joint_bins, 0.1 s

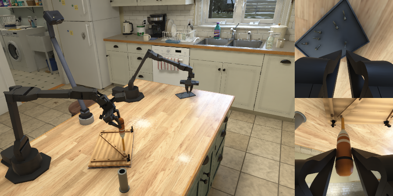R joints 36 7 88 0 55 1, 462 -178 217, 41 29 -86, -58 82 0, 31. L joints -27 32 81 0 68 -104, 491 690 35, 0 -1 -100, 97 22 -1, 8. Camera 1051 -849 784, -48 76 -44, 86 51 -5

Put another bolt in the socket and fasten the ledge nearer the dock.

128 128 128 128 128 128 103 128 128 129 128 127 128 33
